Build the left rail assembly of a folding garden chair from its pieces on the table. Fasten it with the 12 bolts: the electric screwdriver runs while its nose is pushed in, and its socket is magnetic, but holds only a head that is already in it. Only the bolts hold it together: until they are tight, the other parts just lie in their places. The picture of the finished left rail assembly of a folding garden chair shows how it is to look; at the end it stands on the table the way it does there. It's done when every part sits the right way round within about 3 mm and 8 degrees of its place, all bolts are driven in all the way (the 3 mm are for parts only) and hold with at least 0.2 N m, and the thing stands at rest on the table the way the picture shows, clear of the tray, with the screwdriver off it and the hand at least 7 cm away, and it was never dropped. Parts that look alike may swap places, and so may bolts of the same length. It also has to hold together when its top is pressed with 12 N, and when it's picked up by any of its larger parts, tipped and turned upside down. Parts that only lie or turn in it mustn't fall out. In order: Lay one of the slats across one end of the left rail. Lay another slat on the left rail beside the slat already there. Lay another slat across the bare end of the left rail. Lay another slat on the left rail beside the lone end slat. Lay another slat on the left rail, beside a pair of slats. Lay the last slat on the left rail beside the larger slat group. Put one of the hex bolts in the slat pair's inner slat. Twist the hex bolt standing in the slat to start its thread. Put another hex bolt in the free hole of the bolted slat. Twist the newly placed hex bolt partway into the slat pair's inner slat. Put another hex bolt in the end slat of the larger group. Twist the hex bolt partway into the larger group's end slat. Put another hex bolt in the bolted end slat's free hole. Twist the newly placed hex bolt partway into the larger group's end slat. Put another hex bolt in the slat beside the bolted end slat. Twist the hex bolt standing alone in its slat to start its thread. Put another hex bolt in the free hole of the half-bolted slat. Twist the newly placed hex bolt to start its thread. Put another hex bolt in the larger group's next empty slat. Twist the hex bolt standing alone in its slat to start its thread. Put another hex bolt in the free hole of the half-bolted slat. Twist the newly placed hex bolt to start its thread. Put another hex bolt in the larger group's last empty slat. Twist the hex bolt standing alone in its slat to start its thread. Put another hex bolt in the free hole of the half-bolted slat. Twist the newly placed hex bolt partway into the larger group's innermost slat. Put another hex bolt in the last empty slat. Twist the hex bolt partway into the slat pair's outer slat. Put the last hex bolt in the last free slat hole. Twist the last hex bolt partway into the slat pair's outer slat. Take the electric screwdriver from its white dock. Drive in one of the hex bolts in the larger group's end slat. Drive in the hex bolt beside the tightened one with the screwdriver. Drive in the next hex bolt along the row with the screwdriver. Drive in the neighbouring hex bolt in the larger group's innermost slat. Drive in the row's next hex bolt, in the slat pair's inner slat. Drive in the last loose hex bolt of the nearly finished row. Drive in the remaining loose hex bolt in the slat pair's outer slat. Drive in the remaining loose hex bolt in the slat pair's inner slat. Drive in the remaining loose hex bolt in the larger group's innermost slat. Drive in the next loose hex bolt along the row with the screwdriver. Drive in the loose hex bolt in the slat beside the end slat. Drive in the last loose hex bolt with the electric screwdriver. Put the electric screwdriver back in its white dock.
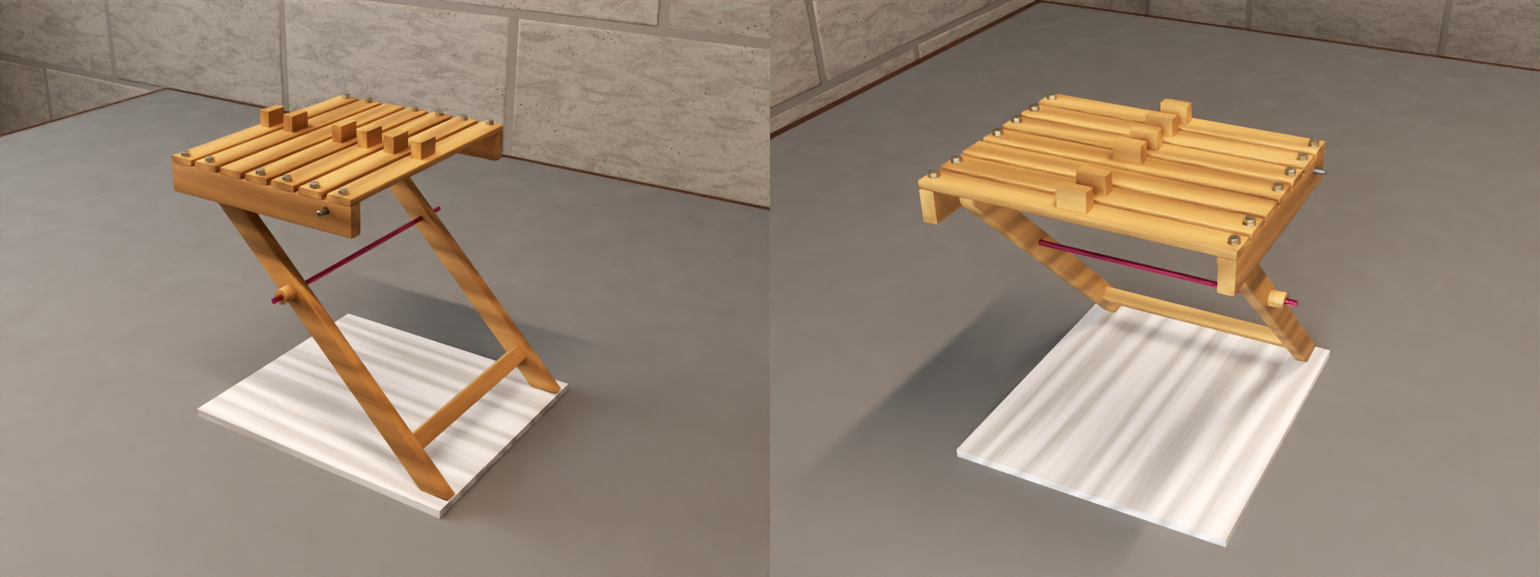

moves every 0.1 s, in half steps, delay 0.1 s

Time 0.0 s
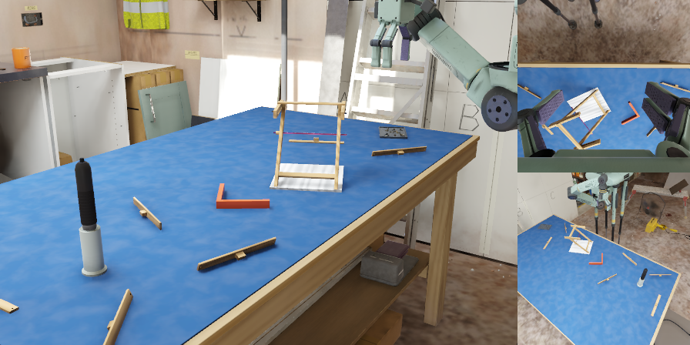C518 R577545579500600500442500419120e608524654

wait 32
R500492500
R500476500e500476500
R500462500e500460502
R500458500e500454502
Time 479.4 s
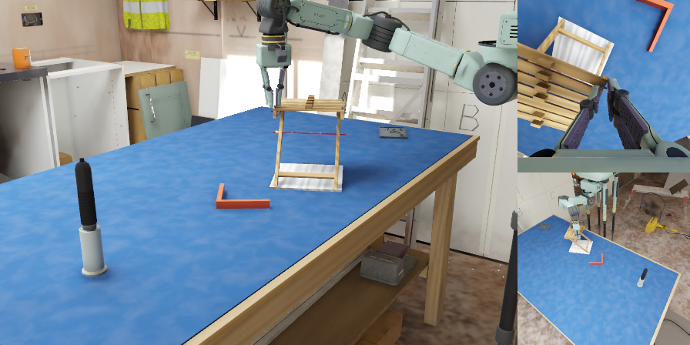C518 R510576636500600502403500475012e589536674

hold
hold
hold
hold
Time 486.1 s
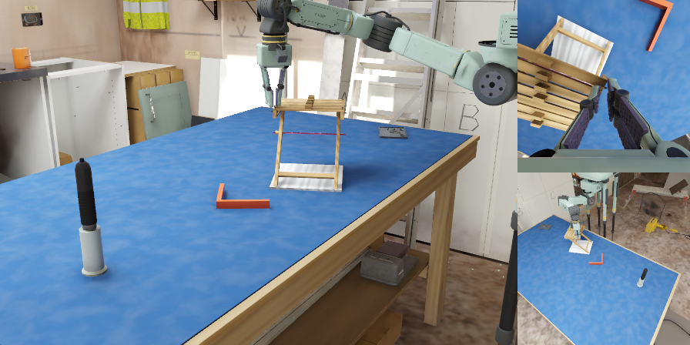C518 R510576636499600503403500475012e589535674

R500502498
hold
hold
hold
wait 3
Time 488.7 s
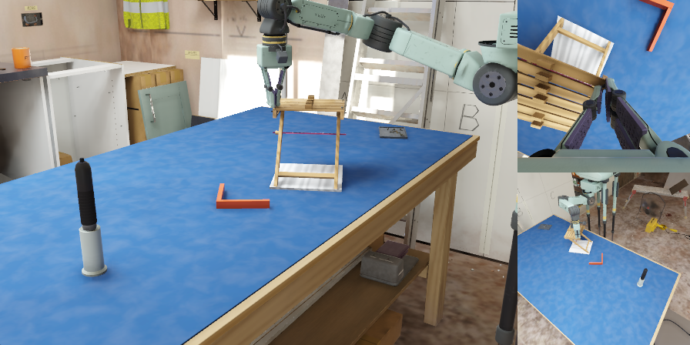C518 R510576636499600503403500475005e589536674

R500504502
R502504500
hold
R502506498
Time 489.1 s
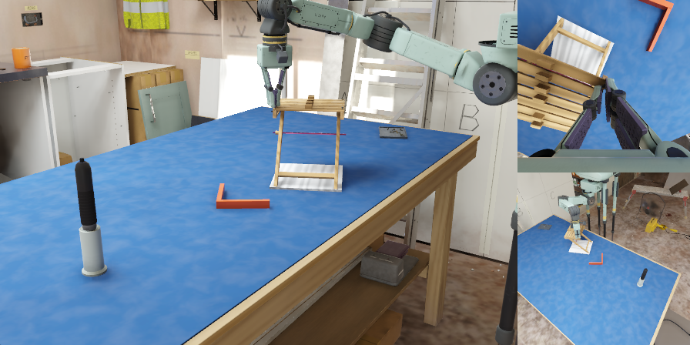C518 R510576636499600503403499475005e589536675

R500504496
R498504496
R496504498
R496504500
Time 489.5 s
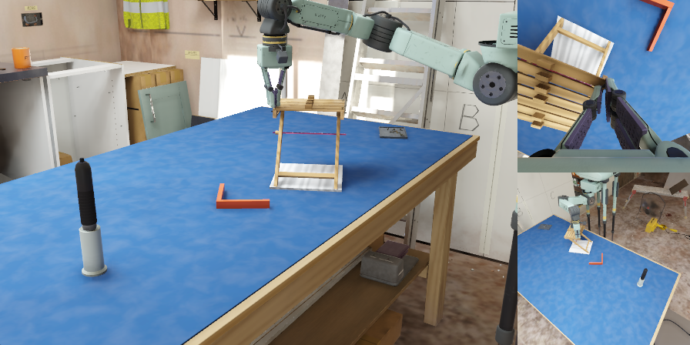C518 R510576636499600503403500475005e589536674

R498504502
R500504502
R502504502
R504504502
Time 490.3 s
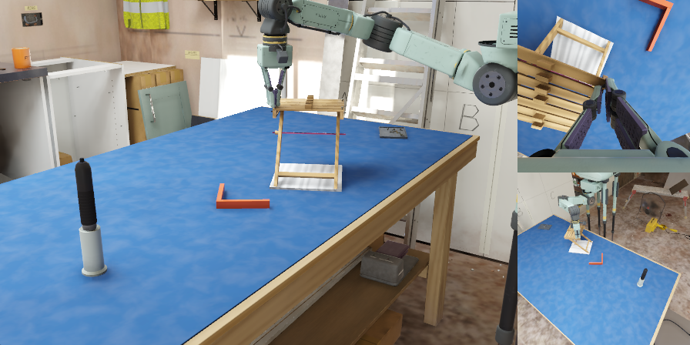C518 R510576636499600503403499475005e589536675

R502504500500548498500
R504504500500566500500
R504504498500568500500
R504504498500568500500
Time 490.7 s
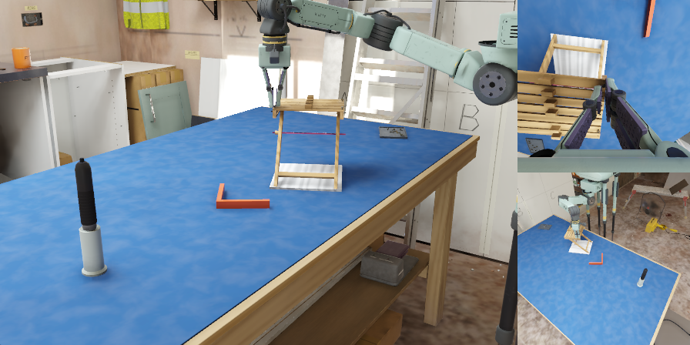C518 R511576636500600503401500516005e589534674

R504504498500570500500
R504504498500570500500
R504504498500570500500
R502506496500570500500
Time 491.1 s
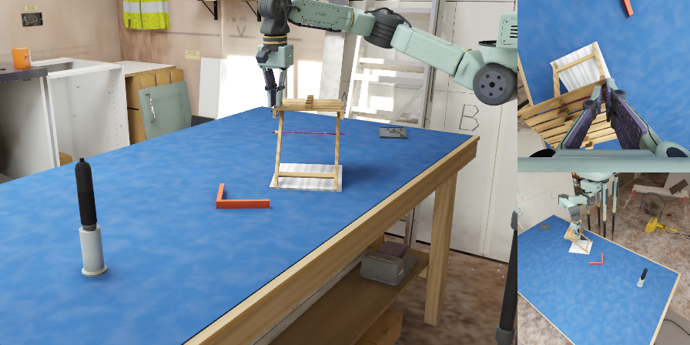C518 R512576636502600503417500556005e590533674

R502504496500570500500
R502506496500568500500
R502506496500570500500
R500504496500570500500
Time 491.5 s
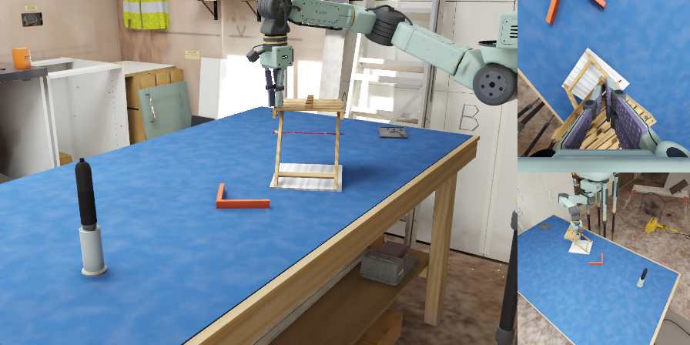C518 R513576635503600502460499592005e591530673

R500504496500570500500
R500506496500570500500
R500506496500572500500
R498506496500570500500
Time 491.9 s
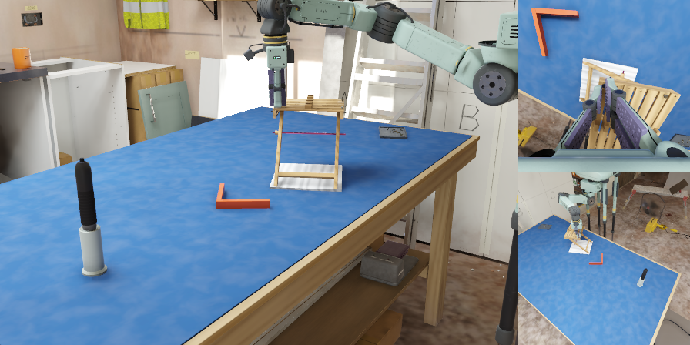C518 R513576634503600500509499600005e591528673

R498506496500568500500
R498506498500550500500
R498506500500524500500
hold
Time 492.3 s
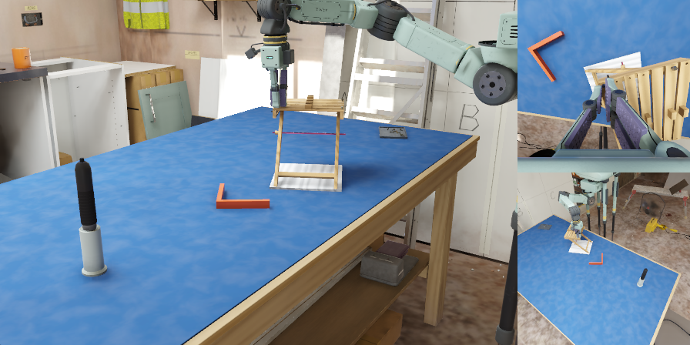C518 R513576633503600499542499591005e591527672

hold
hold
Re502492498
hold
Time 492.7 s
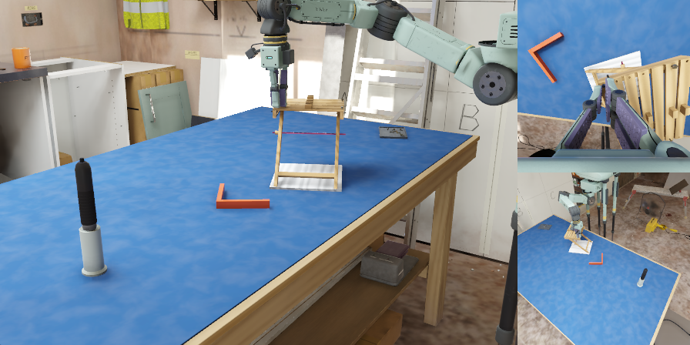C518 R513576633503600499542499591005e591527672

hold
R500506500500500500514
R500506500500500500506
hold
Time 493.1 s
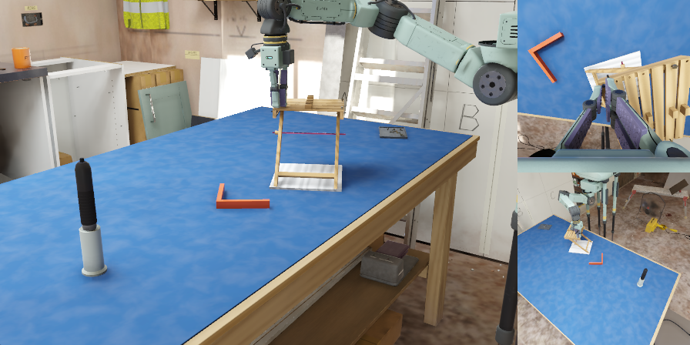C518 R513576633503600499542499591011e592525672

R500504502
R500498502500494500500
R500496502500480498500
R500498502498462498500
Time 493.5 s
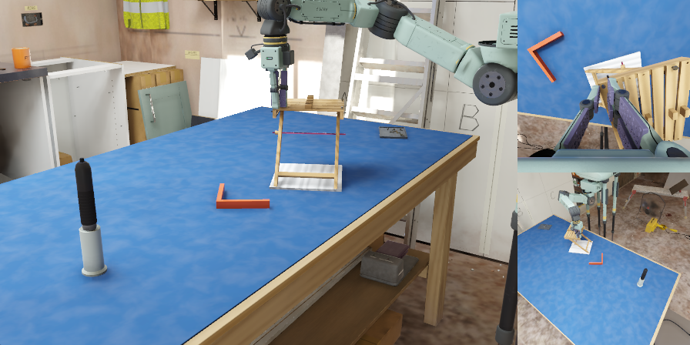C518 R513576634504600500537499593012e592526672

R500500502498444500500
R500500504500434500500
R500500504500428500500
R500500504500430500500
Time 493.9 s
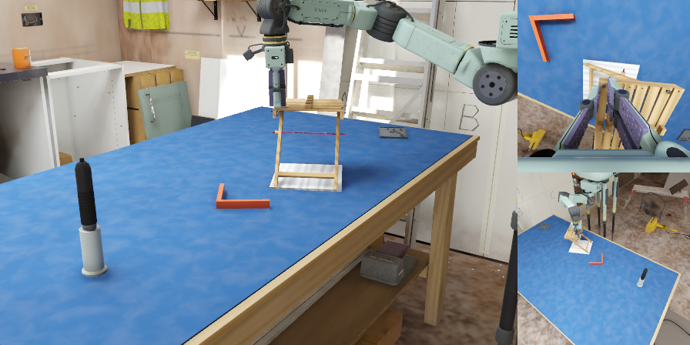C518 R512576634504600500492500600012e591528672

R498500504500430500500
R498500504500430500500
R498502502500430500500
R498500504500428500500
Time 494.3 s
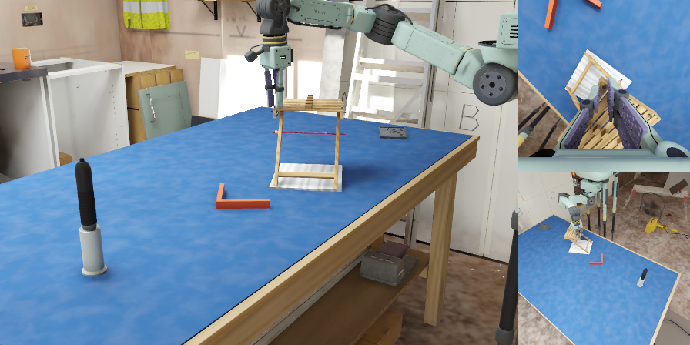C518 R512576635503600502444500583012e590530673

R496500502500430500500
R496500502500430500500
R496500500500428500500
R496500502500428500500
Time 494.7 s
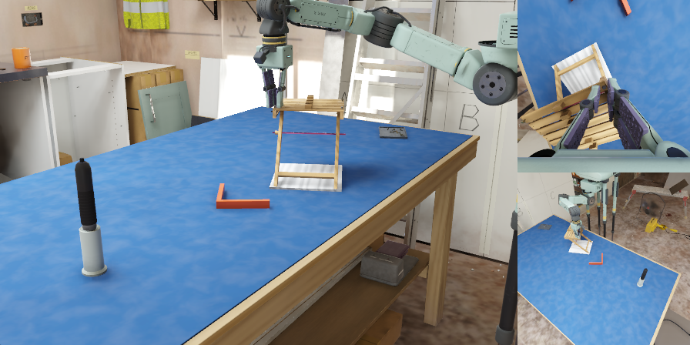C518 R511576635502600503410500544012e589532673

R498500500500430500500
R498500500500430500500
R496500500500430502500
R496502500500442500500
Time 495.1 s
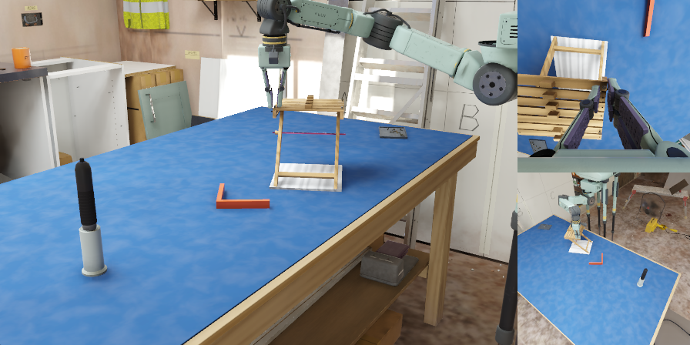C518 R511576635500600503400500494012e589534674

R498502500500460500500
R498500500500480500488
hold
hold
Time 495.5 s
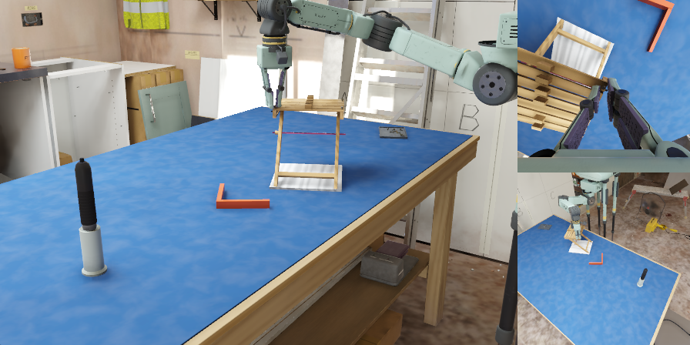C518 R510576635499600503403500475006e589535674

hold
hold
R500502500
R500504500
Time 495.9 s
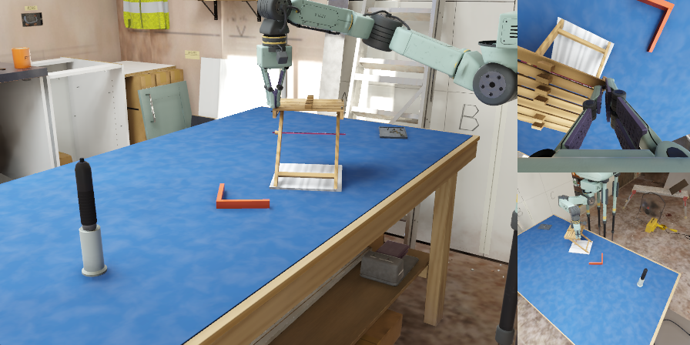C518 R510576635499600503403500475005e589535674

hold
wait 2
R502504500500518500500
R502504500500552500500
R504504500500580500500
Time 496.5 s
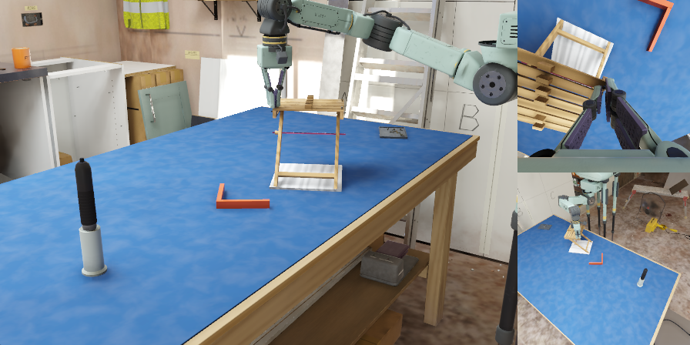C518 R510576635499600503401500484005e589534674

R504504498500590500500
R504504498500588500500
R504504498500588498500
R504504496500590498500
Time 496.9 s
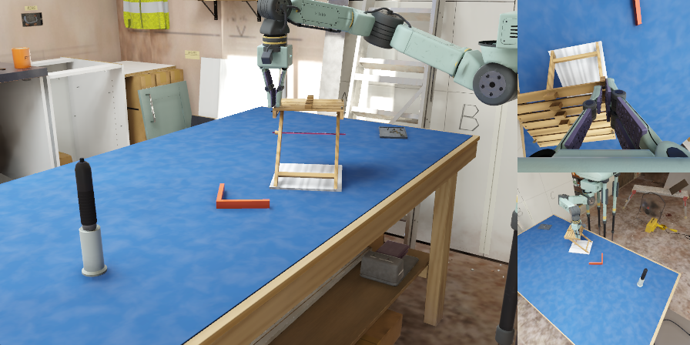C518 R511576635501600503411499546005e590532673

R504504496500590500500
R504506496500590500500
R502506496500590500500
R502506496500590498500
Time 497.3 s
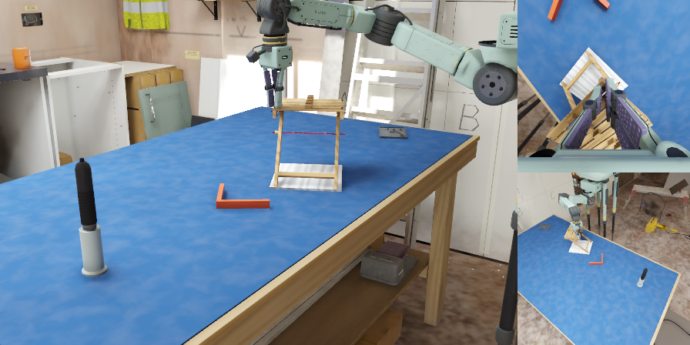C518 R512576635503600502456499590005e590530673

R502504494500592498500
R500506494500592500500
R500506494500590500500
R500506496498572500500
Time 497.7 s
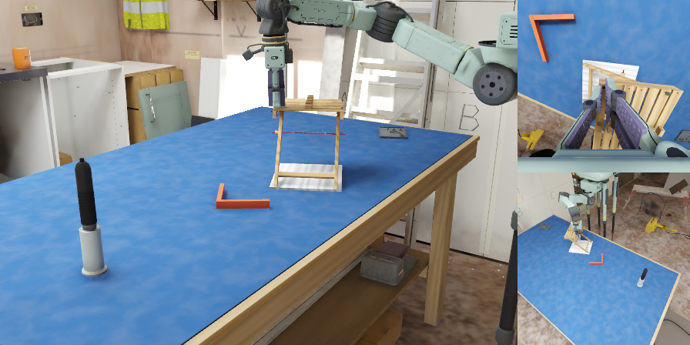C518 R512576634503600500520499598005e591527672

R500506498498536498500
hold
R500506498500502498500
hold
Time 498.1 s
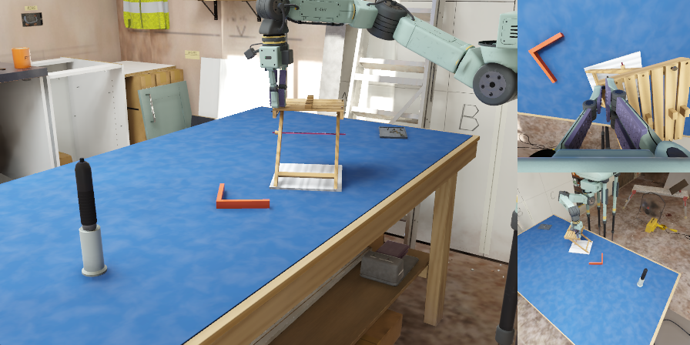C518 R512576634504600499542500591005e591526671

hold
hold
hold
hold
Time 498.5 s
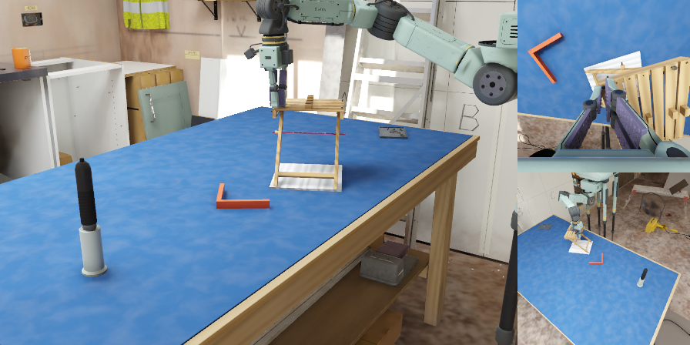C518 R512576634504600499543499590005e591526671

R500506500500500500514
R500506500500500500506
hold
R500504500
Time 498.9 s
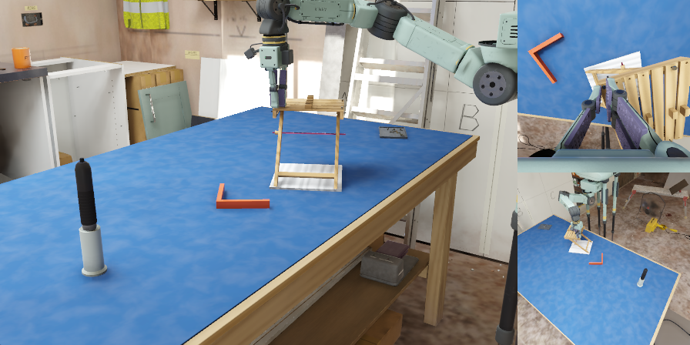C518 R512576633504600499543499591013e591526671

hold
R500498500498490500500
R500498502498474500500
R500498504500456500500
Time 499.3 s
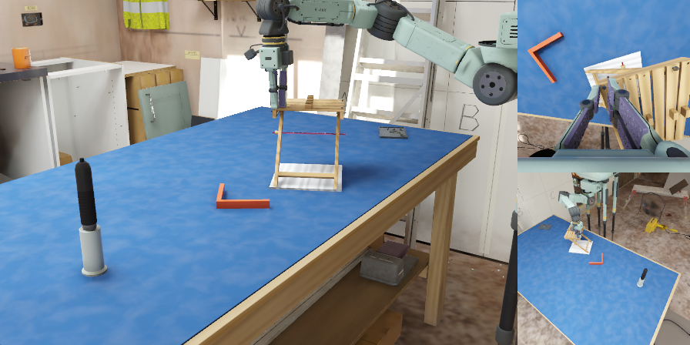C518 R512576633504600499540500592012e591526672

R500498502500440500500
R500500502500430500500
R500502504500430500500
R500500504500430500500
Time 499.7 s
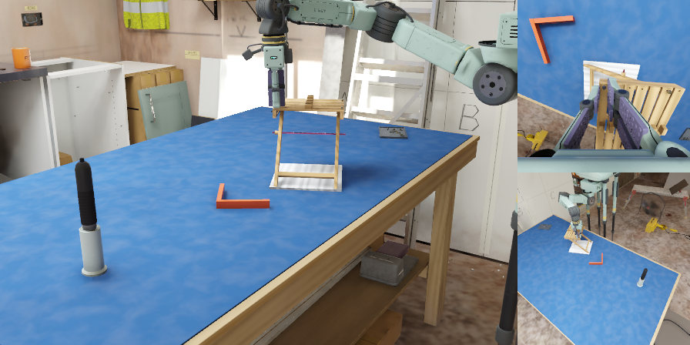C518 R512576634504600500495500600012e590529672

R500500502500428500500
R498500502500430500500
R498500502500430500500
R498500504500430500500
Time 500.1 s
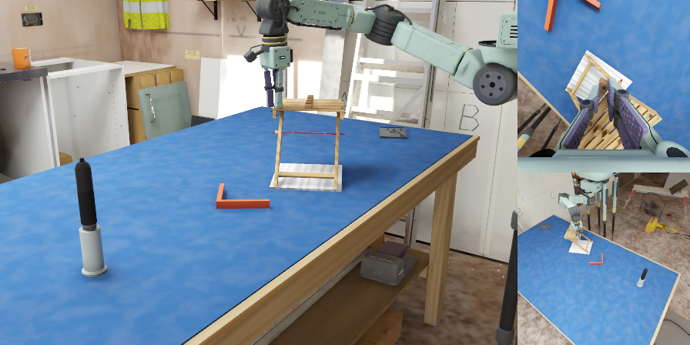C518 R512576635503600502451500587012e590531673

R498500504500430500500
R498500502500430500500
R496500500500428500500
R496502502500428500500
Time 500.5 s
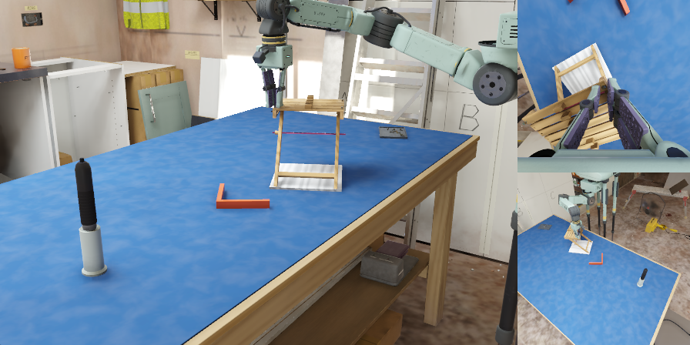C518 R511576635502600503415500552012e589532673

R498502502500430500500
R498500500500430500500
R496500498500430500500
R496500500500448500500
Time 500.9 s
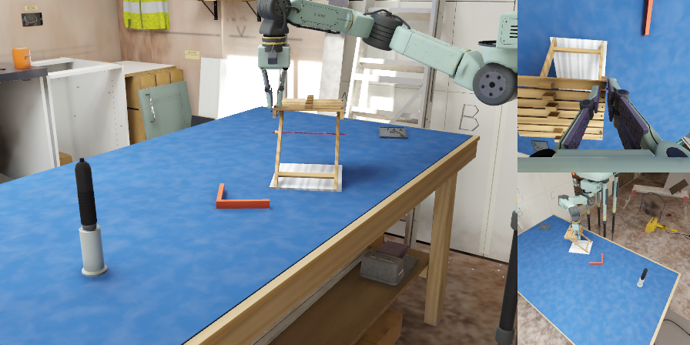C518 R511576635500600503400500495012e589535674

R498500500500468500488
R500500500500484500500
hold
hold
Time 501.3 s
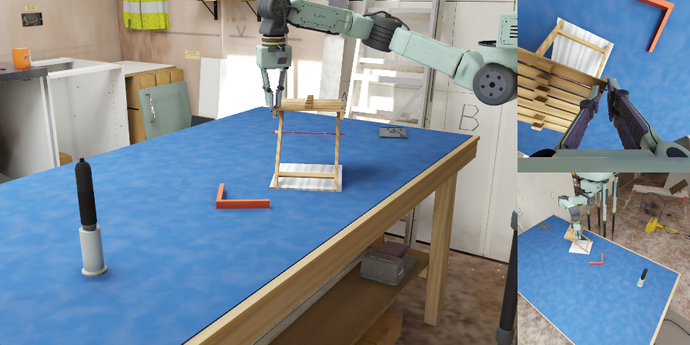C518 R510576635500600503403500474012e589535674

hold
hold
hold
R500502500
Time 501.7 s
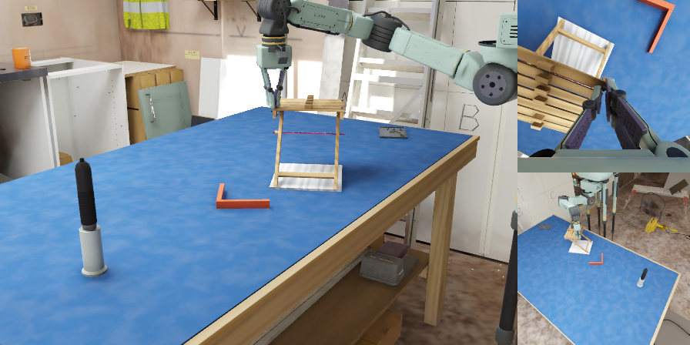C518 R510576635500600503403500474005e589535674

R500504500
hold
hold
hold
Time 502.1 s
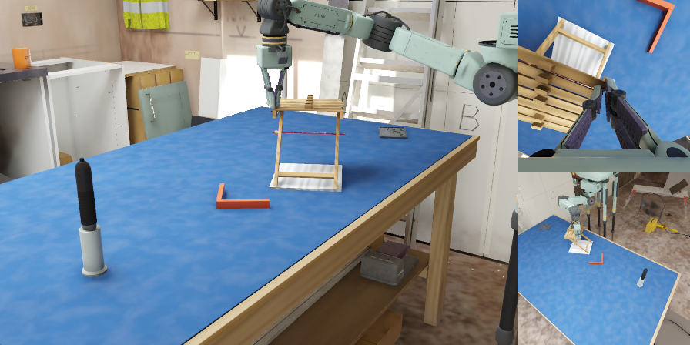C518 R510576635499600503403500474005e589535674

R500504500500502500500
R500504500500530500500
R502504500500564500500
R504504500500584500500
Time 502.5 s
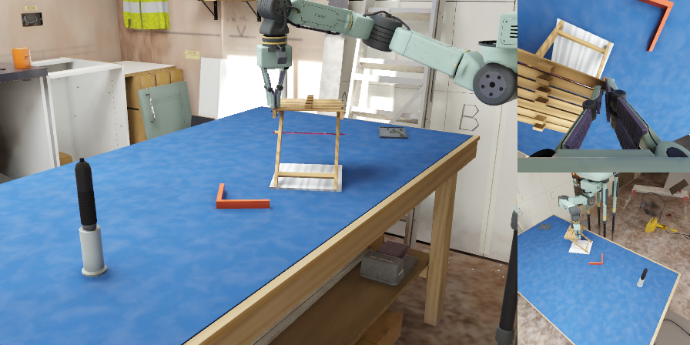C518 R510576635500600503401500488005e589535674

R504504500500590500500
R504506498500590500500
R504506498500590500500
R504504498500590500500
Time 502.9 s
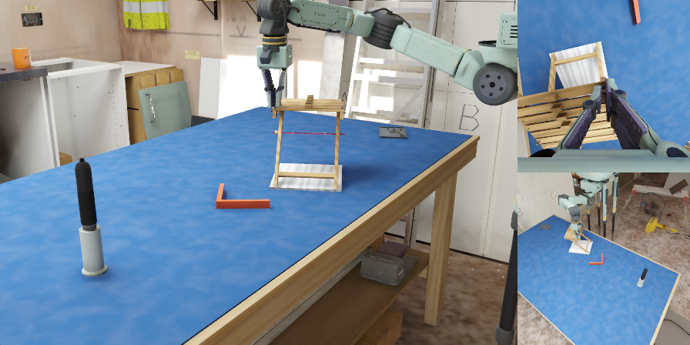C518 R511576635501600503409500542005e589533673

R502506496500588498500
R502506496500592498500
R502506496500590500500
R502506496500590500500
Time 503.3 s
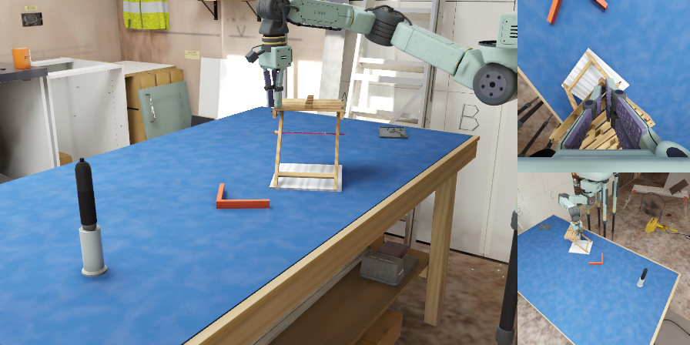C518 R512576635503600501461500592005e590530673

R500504496500590498500
R500506496500592498500
R500506496500586500500
R500502496500560500500
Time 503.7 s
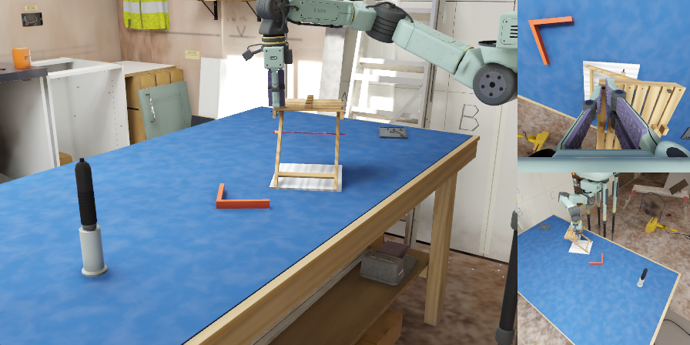C518 R512576634504600500517500599005e591528672

R500498498
hold
hold
hold
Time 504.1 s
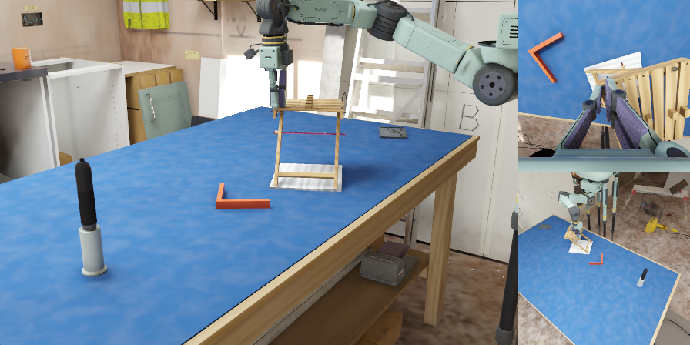C518 R512576634504600499542500591006e591526672

hold
R500498500500502500500e502490496
hold
R500498500500500500500
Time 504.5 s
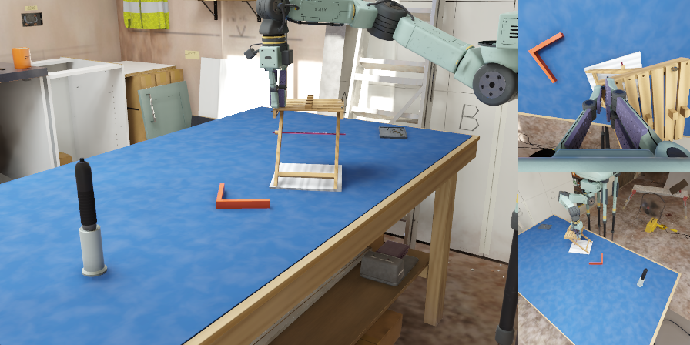C518 R512576634504600499543500590006e592525671

hold
hold
hold
hold
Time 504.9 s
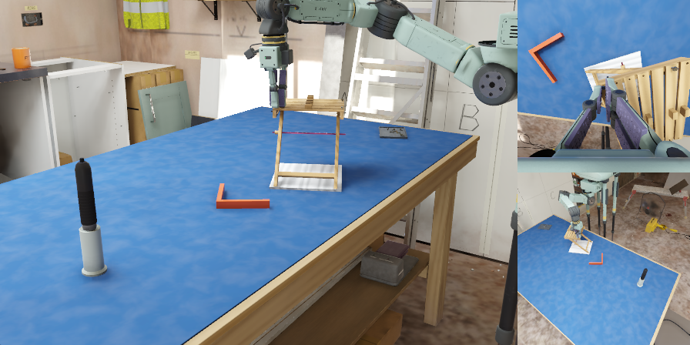C518 R512576633504600499542500591005e592525671

R500500500500500500514
R500500500500500500506
hold
hold
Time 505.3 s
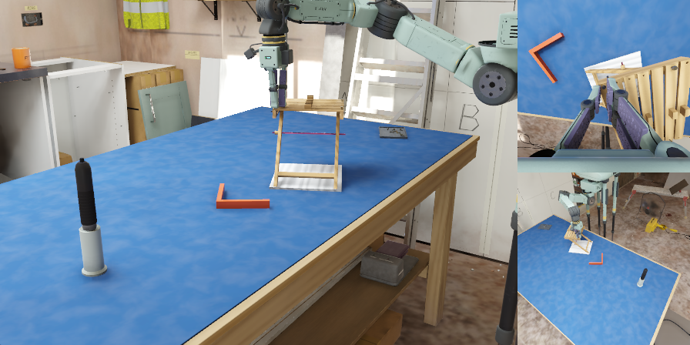C518 R512576633504600499542500591014e591525671

hold
hold
hold
hold
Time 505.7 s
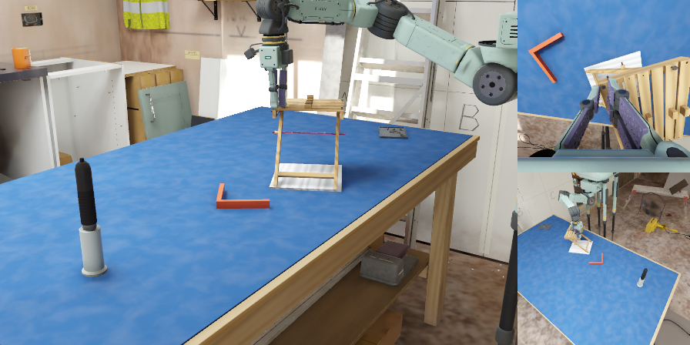C518 R512576633504600499542500591012e591525671

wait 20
R500496500
R500490502
R504482504
R508478508500498500503
